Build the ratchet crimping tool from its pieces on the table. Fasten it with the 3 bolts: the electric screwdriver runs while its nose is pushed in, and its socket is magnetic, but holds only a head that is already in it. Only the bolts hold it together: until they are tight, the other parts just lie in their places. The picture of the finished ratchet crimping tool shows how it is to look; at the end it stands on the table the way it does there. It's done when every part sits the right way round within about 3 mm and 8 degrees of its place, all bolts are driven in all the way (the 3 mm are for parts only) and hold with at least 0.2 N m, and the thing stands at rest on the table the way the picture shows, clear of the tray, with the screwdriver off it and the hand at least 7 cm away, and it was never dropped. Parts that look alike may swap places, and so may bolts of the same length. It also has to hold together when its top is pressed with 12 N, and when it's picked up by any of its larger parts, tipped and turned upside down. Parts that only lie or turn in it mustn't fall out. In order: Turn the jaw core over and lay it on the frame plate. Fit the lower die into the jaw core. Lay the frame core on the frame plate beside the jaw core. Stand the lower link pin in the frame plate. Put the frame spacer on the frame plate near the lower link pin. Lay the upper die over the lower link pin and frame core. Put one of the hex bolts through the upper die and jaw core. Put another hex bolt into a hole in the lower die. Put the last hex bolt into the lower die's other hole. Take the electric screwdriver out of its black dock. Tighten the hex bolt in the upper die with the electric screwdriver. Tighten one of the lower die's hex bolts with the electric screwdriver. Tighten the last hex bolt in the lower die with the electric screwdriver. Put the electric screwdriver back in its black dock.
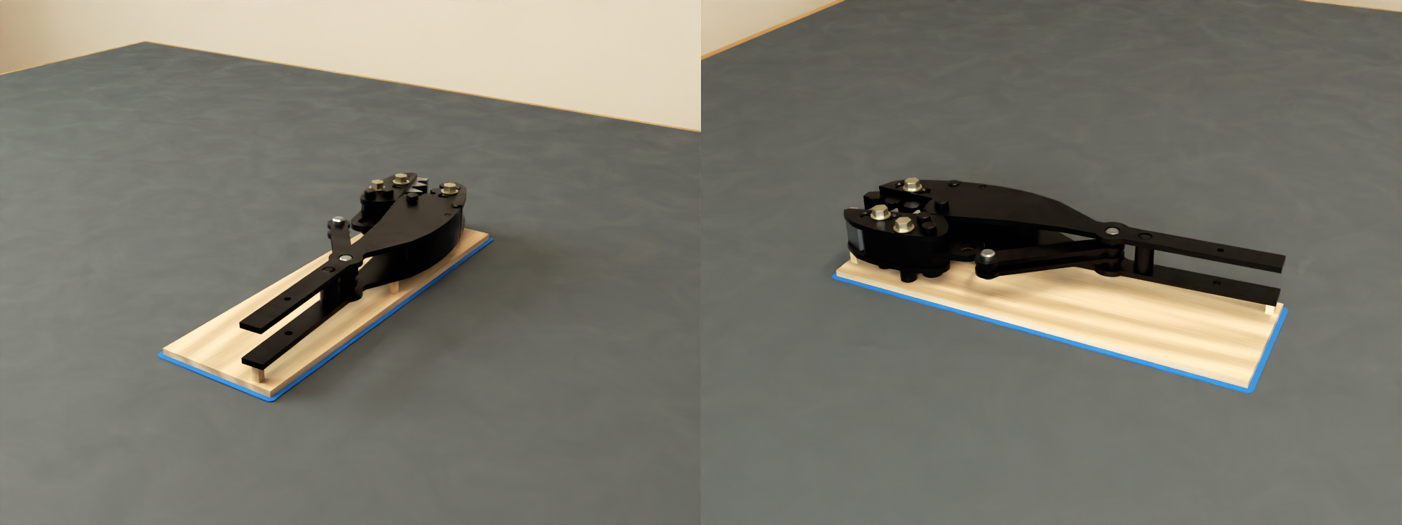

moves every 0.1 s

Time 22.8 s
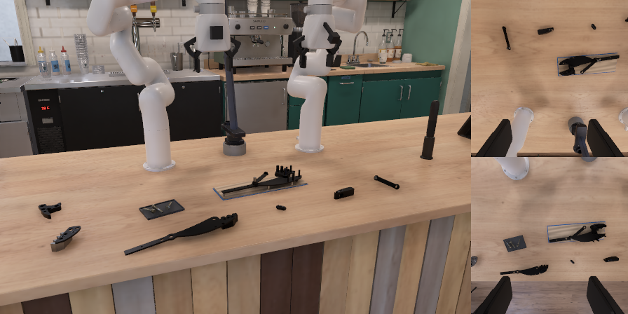C518 R483527540500600500595500530089e397488597 L566528566500600501405500470089e604488661

hold
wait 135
R498502498500502500500 L499501499500498501500
R494505494500506500500 L498501498500495503500
R489509490500511500500 L497503496500490505500
R485513488500514500460 L495504493500486507481
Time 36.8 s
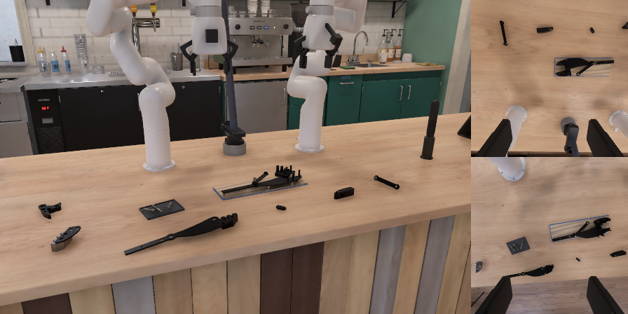C518 R481529537500600500598500521089e396488598 L565529565496600500408496462089e604488662

R481516485500517500460 L493505491500484508500
R479516483500518500460 L494505491500484509500
R478517483500518500460 L494506491500484509500
R477518483500518500460 L494506491501484509500
R477517484500518500463 L493505492502484509500
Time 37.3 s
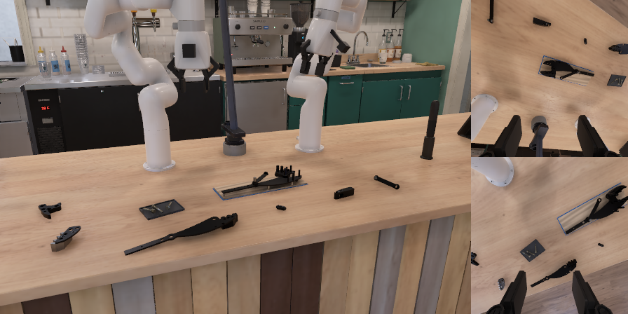C518 R468539527500600501599500484054e394489602 L561532559479598498427483433070e603488662

R477517485499518500500 L493505492502484510500
R476518485499518500500 L492507491502484510500
R476517487500518500500 L493507491503484510500
R476516486500518500500 L493507492504484510500
R476516484499518500500 L493507492504484510500
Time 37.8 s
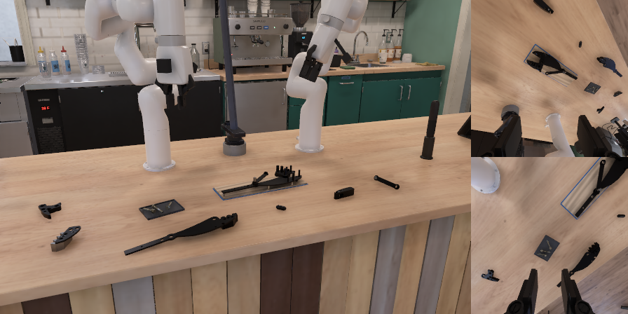C518 R455549519500600501587500452031e394490606 L557536555463593495455477414070e602487662

R476518485500518500500 L494507493505485510500
R476519487500518500500 L494507493505486510500
R475521487500518500500 L494507493506485510500
R474521486499518500500 L493507493506485510500
R474519487499518500500 L493507492506486510500
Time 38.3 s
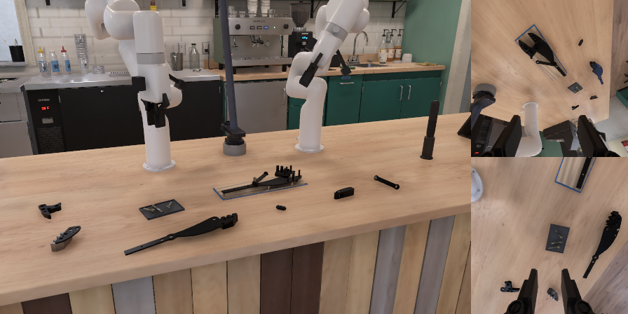C518 R442560511500600501566500425031e397489608 L554539551448585492485482403070e601487662

R474518487499519500500 L493508492507486511500
R472518487500519500500 L493507492508486511500
R471518487500518500500 L493507491508487510500
R470519488499518500500 L493508491508487510500
R470520489499518500500 L494508492509487511500
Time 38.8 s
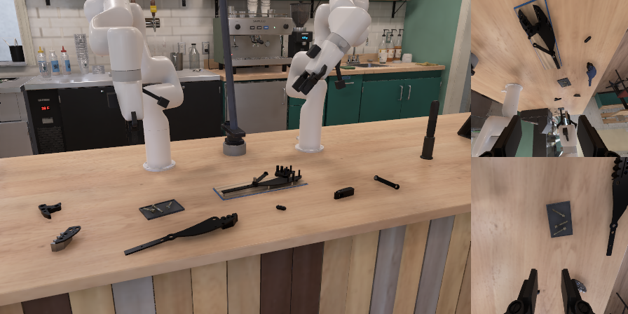C518 R426570504501600500535500406031e401487606 L550543546435575489513497401070e600486659

R469520490500518500500e506497492 L495508491509488511500
R469520491500518500500 L493508491510489511500
R471519490499518500500 L494508491510488511500
R471520491499518500500 L495509491510489511500
R470520491499518500500 L495509491511489511500
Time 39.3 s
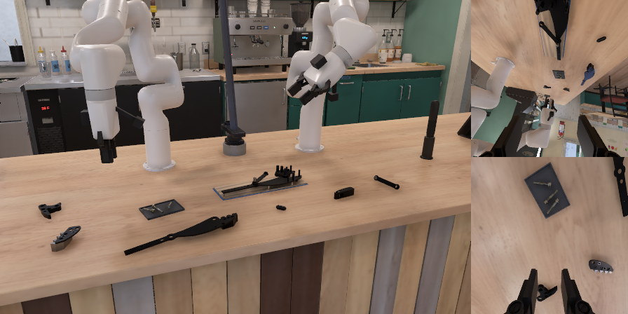C518 R409581498501600501501500400031e407485600 L547548541423562487532522408070e597485653

R471518492500518500500 L494509492511490511500
R470517493500518501500 L494509492511490511500
R470518493499518501500 L493509492512491511500
R470520494499518500500 L493509492512491511500
R469520496499518500500 L494509492513491511500
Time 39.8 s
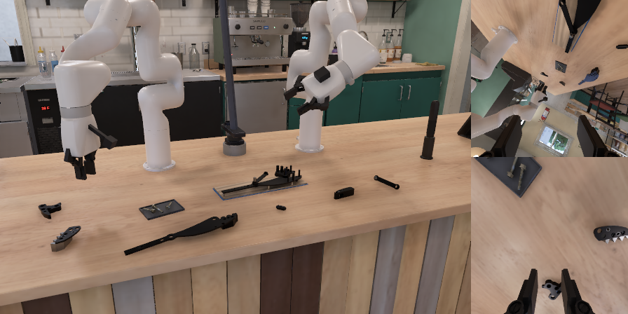C518 R393592494501600500466501406031e417484588 L543553536414548485541549423070e592484645

R468520497500518500500 L494510492513492511500
R469520497500518500500 L493509492512493511500
R469521496499518500500 L494510493513493512500
R468521496499518500500 L495510493514494512500
R469521499500517500500 L495510493514494511500
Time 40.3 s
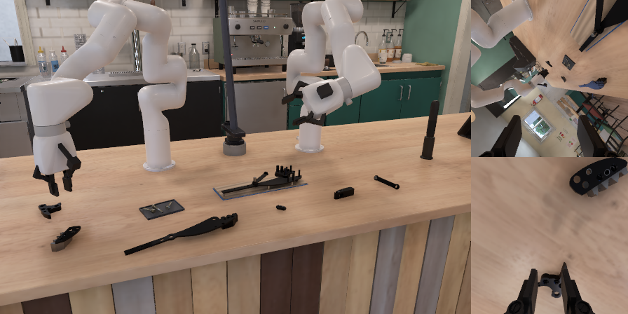C518 R375603493501600500436501423031e429489568 L540558532407533484536575444070e583484634

R471520500500515500500 L494509493513495511500
R474518501500514501500 L494511492514495512500
R480515500500512501500 L494511491514496512500e477510472
R485510500499509500500 L494511491514496512500
R490506500499506500500 L493511492515497512500
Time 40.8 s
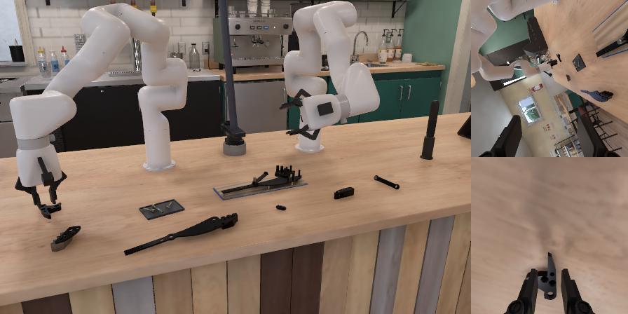C518 R363611493501600500421501439031e429495555 L536563527403517482521593469070e572488621

R496503500 L494511492515497512500
L493510492514498512500
L494511493514499511500
L495510494513499511500
L496509495510499508500
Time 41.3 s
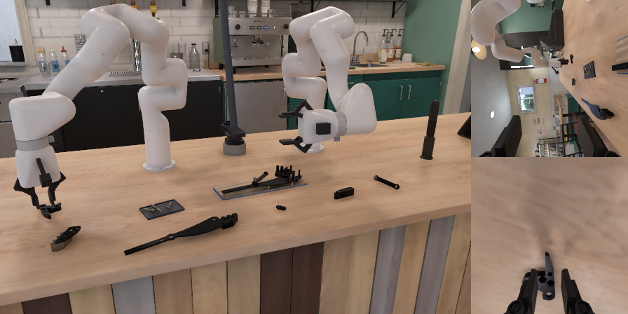C518 R363611493501600499420500440031e428496555 L533569523402501482502600495070e567496608

L497506497506499505500
hold
L499502500501500501500
hold
L500500500
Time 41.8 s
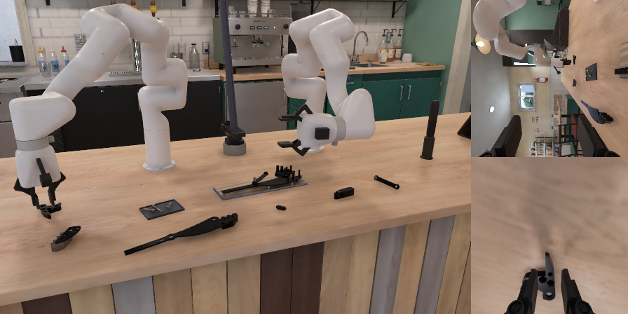C518 R363611493501600499420500440031e428496555 L533570522402498481498600499070e567498605

hold
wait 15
R500503499
R500507499
R501512500
R500515501e502507490
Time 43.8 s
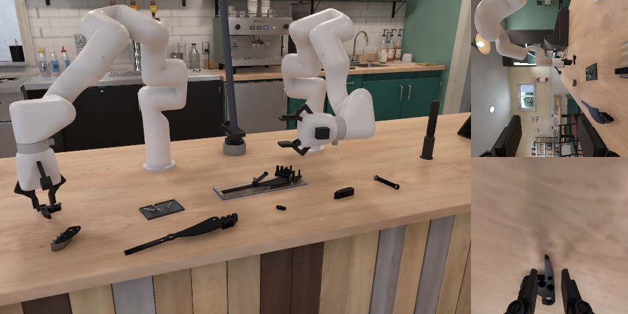C518 R363614492501600499420500440031e428497553 L533570522402498481498600499070e567498605

R500514502
R499511501
R499507500
R501505499
hold
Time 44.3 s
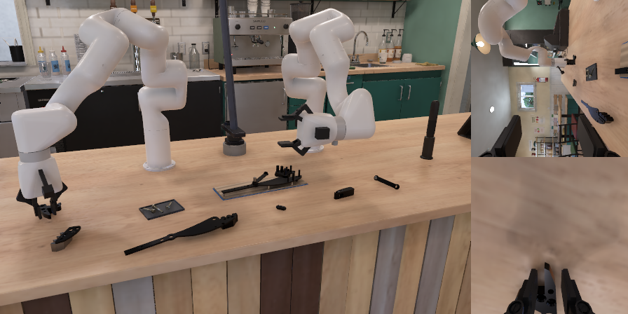C518 R363620493501600499420500440031e428500549 L533570522402498481498600499070e567498605

hold
R500500500500500500469
hold
hold
hold
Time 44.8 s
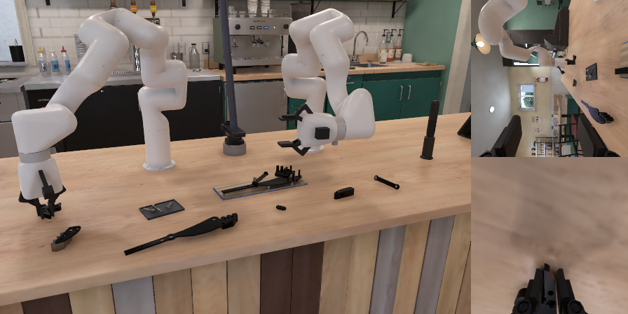C518 R363620493501600500420500440014e428500549 L533570522402498481498600499070e567498605

hold
hold
hold
hold
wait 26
R500499500
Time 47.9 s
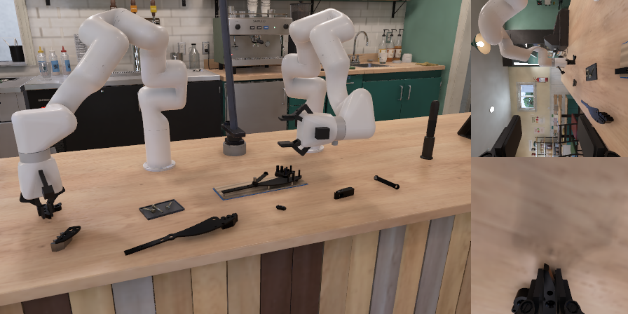C518 R363620493501600500420500440013e428500549 L533570522402498481498600499070e567498605

R500497500 L501500499502500500500
R500493500 L501499499505500501500
R500487500 L501498499509500503500e498502498
R501483501 L500498499512500504500
R503481500 L500498498514500504500
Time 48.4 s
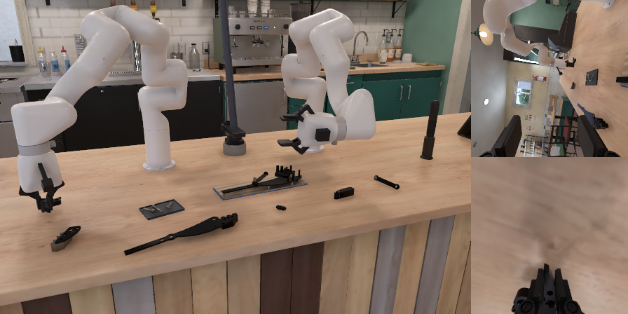C518 R363614493501600499420500440013e429497553 L533569522402497481494599514070e566498605

R507481498501501498500 L500498498515500505500
R517480494503503495500 L500499499515500505500
R528480492505504492500 L501500499515500505500
R540480490506505489500 L501500498514500504500
R548481490507507487500 L499500499512500504500
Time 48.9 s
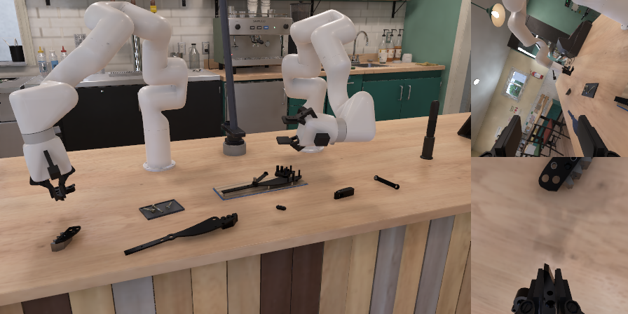C518 R378603490515599506417515447013e430494558 L533569521402493480485590541070e568499603

R551482490508507486500e505501499 L500499499508500503500
R552484491509507486500 L500500500504500501500
R551485492509507486500
R553485492509507486500
R554488493509506487500
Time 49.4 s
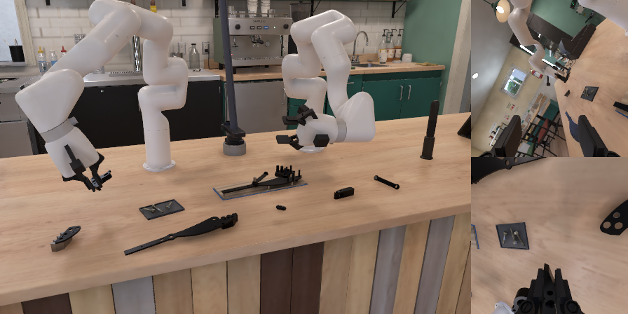C518 R406595485539590517418543463013e432494558 L533569521402492479483587546070e568499603

R555491495510506487500
R553492499510506486500
R551491501510506486500e505504495
R551489503510506487500
R554488504511505487500 L500500500501500500500
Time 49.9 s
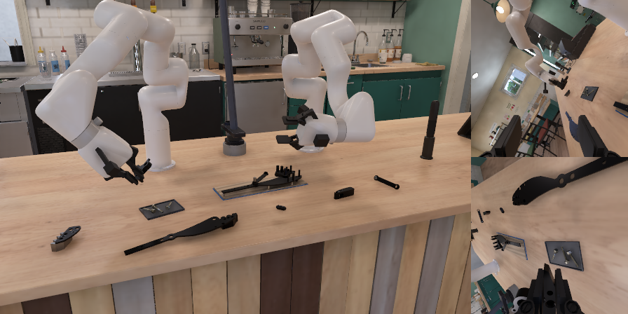C518 R435590486561574527428567482013e434495556 L533569521402492479484587546070e568499603

R552487505511505488500
R551488506511505488500
R553490507512505487500
R551491508512505488500e509504497
R552491510512504488500
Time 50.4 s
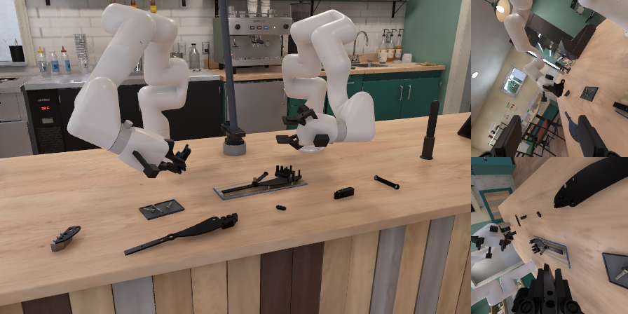C518 R460585489576555534441581502013e437496555 L533569521402493479484587547070e568499604

R553490513512504488500
R550491514513504488500
R548491514512503488500
R547493515512502488500
R546494516513502489500
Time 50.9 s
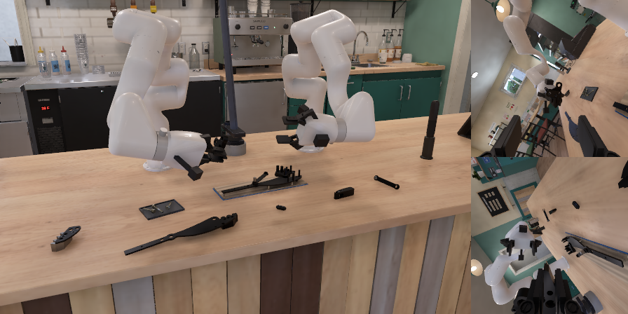C518 R490580498588526540462588527013e441497555 L533569521402493479484587547070e568499604

R545496517513502489500
R545497518512502489500
R540498517511501490500e513506497
R536496514510501492500
R530497513508501493500
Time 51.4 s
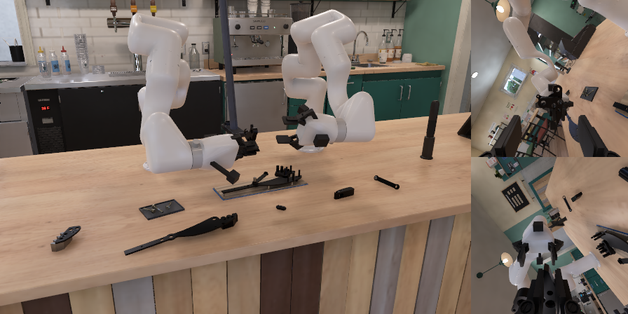C518 R512578507591501541478586547013e446500554 L533569521402493479484587547070e568499604

R525497512506500494500
R516498509505500496500
R508498504503501498500
hold
R501499501500500499500
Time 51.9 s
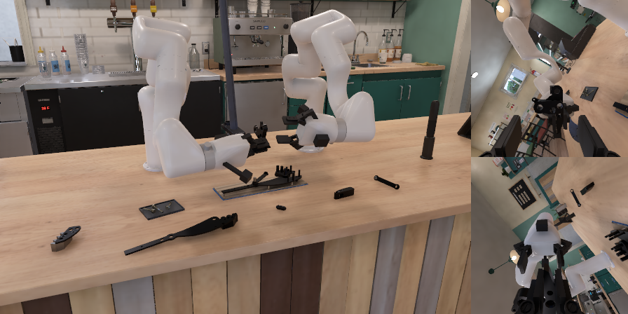C518 R518577510591494540483584552013e448501553 L533569521402493479484587547070e568499604

hold
hold
hold
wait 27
L498500499
L494499498
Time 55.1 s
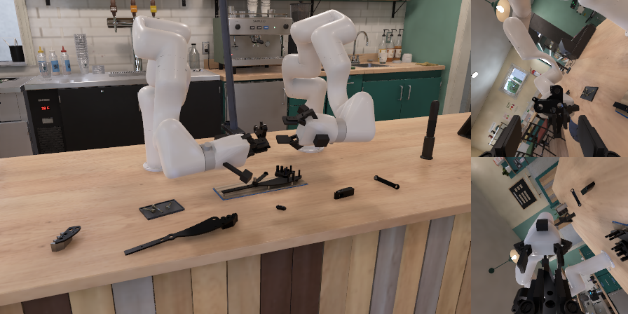C518 R518577511591494540483584552013e448502553 L533569520402493479483587547070e568499603

L489499497500501501500
L484498496e492503499
L483499496
L482499496
L485500496
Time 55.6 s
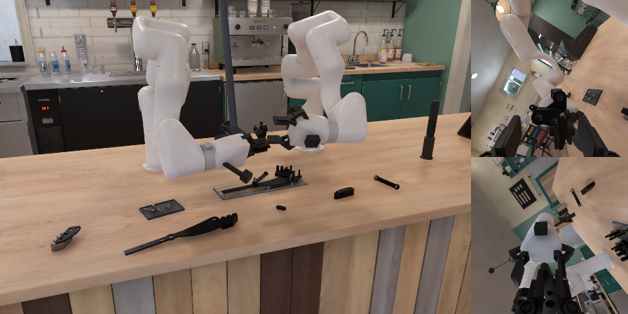C518 R518577511591494540483584552013e448502553 L525568518402492480483587547070e565499604

L487499498
L493499498
L494498499
hold
L499500500
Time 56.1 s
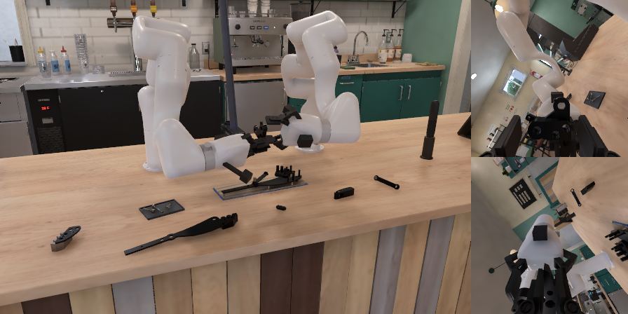C518 R518577511591494540483584552013e448502553 L521568517402492480483587547070e564499604

hold
L500501501500500500469
hold
L500500500
hold
hold
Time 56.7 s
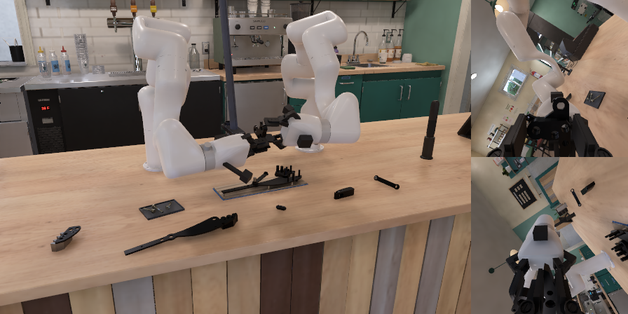C518 R518577511591494541483584552013e448502553 L521568517402492480483587547055e564499604

hold
hold
hold
hold
hold
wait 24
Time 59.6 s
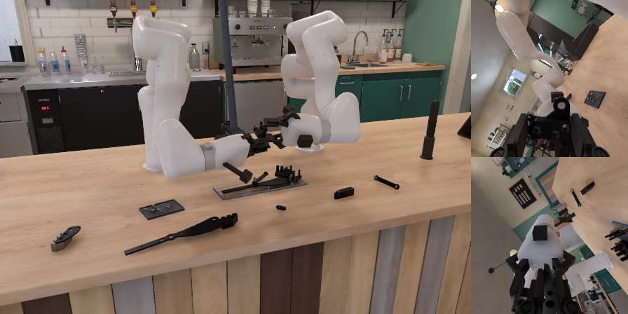C518 R518577511591494541483584552013e448502553 L521568518402492480483587547054e564499604

R500500500501500500514
hold
hold
hold
R499500500
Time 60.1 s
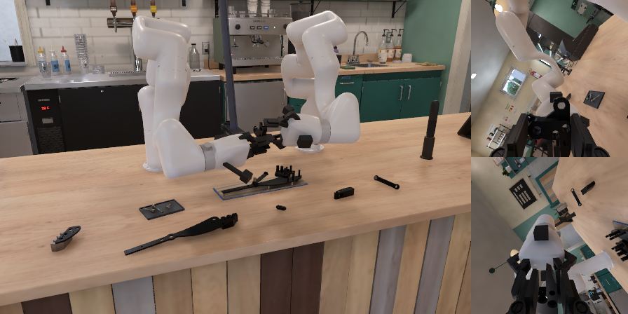C518 R518577511591493540483584552028e448502553 L521568518402492480483587547054e564499604

R496501499
R492501497
R487502494
R482501492
R476502491499500501500 L501500501502500498500
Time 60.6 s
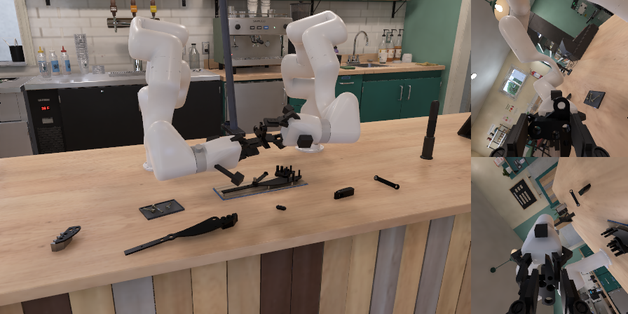C518 R511578508591494540483584552028e447502551 L521568518402492480484587547054e564499604

R473501491498500503500 L501500503504500497500
R471497494497499507500 L502502506508500495500
R468492497496499510500e491485515 L503504510512500492500
R467491500494500513500 L505505510513499490500
R467493501493500516500 L505507510514498489500
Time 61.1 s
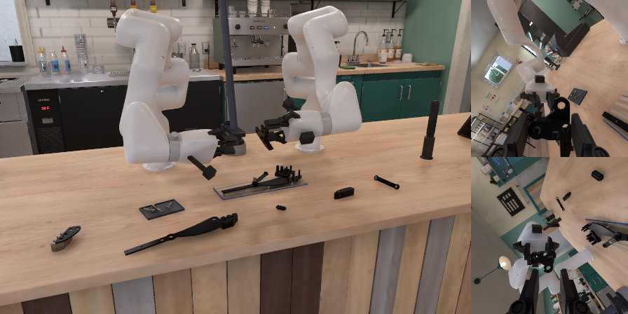C518 R494575506591513540468583545028e441497556 L522570522403509479494577563054e566494611

R465495500493500517500 L505509512515497490500
R465500501493499516500 L507508511514497490500
R464503500493499517500 L506509512515497489500
R465503499493499517500 L505509512514496489500
R466507501493499517500 L505509511514495490500
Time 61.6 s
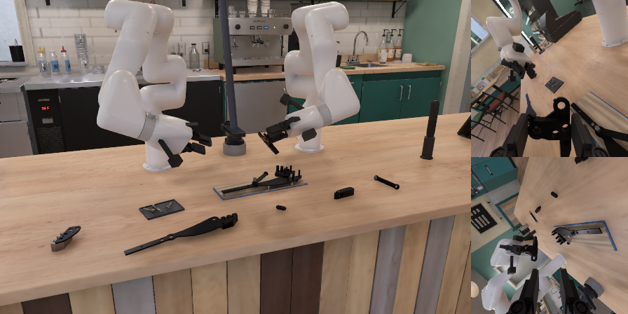C518 R476575505583542537446576536028e433489569 L525575528407531479501559581054e570488622

R468511501493500516500 L504509511514494490500
R470514500493500516500 L504509511513494490500
R471515499493499515500 L505510511513493489500
R478512499495499511500 L505511511513493489500
R486509500497500507500 L505511511513492490500
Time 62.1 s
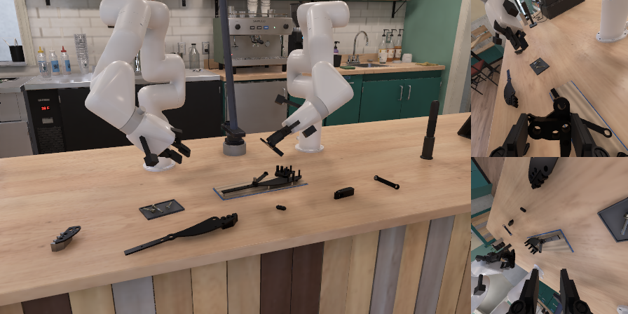C518 R460583505568567530427563527028e428486576 L528581534419555479498533594054e576485631

R494505500 L506511511512492490500
L505510511512491489500
L504511512512490489500
L504512513511490490500
L506513512510490490500
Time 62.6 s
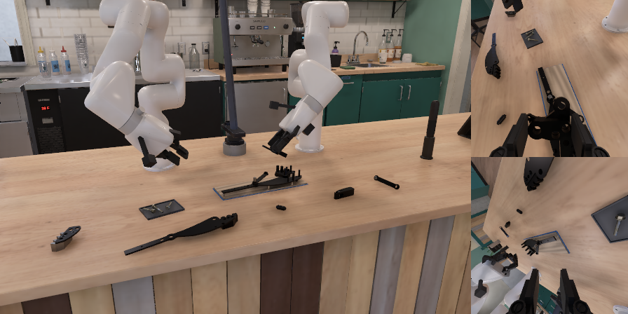C518 R459583505567568530426562526028e428485577 L531588541435573480485513598054e581484637

L505513511510489490500
L505513511509489489500
L505512511508489489500
L507513511508488490500
L508513511508487490500
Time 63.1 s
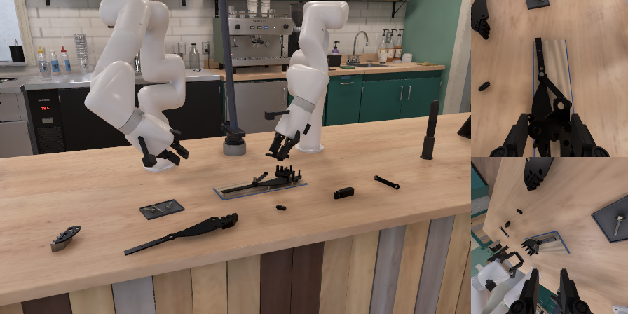C518 R459583505567568530426561526028e428485577 L535596547455588482465501594054e582483639

L508513511507487490500
L507514512506487489500
L505515513506487490500
L503514511505488491500
L503512508503491494500
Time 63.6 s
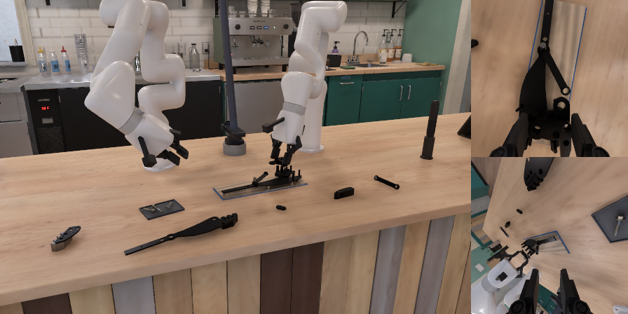C518 R459583505567568530426561526028e428485577 L537604554476596484444500583054e581483640

L502506504501495497500
L502503502501498498500
hold
hold
hold
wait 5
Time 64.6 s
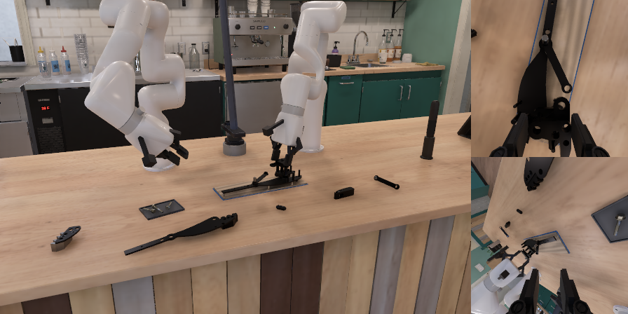C518 R459583505567568530426561526028e428485577 L538605554479596484442500581054e580483639

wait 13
L500500499
L500501499500500499500
L501503499
L501504499
L501505500
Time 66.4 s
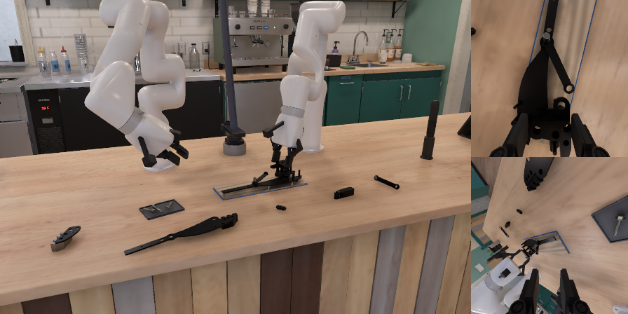C518 R459583505567568530426561526028e428485577 L538606554479597484442501581054e579483638

L500505500
L500506500
L500507501
L500499500
hold
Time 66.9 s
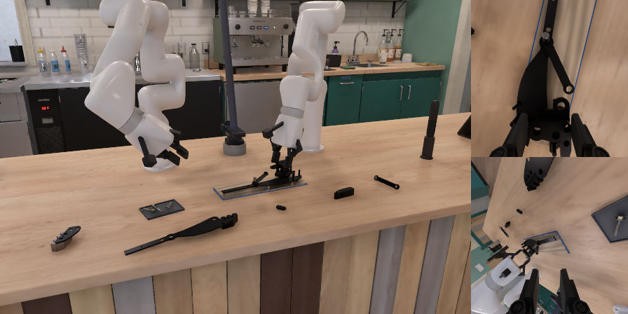C518 R459583505567568530426561526028e428485577 L538606554479597484442501581055e578484638

hold
L500500500
hold
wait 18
L500499501500501502500
L500500501501501503500
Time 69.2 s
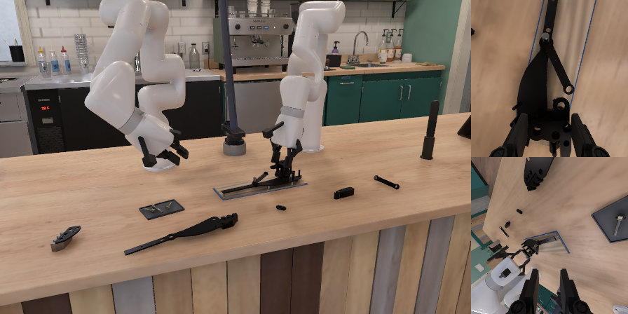C518 R459583505567568530426561526028e428485577 L538606554478596484442500582054e578483638

L500502500501501502500
L500504500
L500505500
L501505501
L501505501
